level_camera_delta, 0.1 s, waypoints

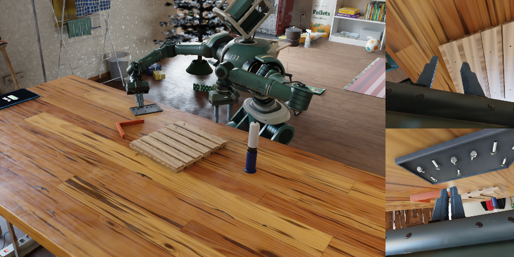R -242 790 1794, 23 65 -73, 94 3 33, 6. L 137 699 1462, 1 100 0, -97 2 -26, 42. Base. Camera 1592, 1 45 89, 100 -2 0

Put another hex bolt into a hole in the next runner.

R548472425494443569494 L500500500501499500500 B500500500
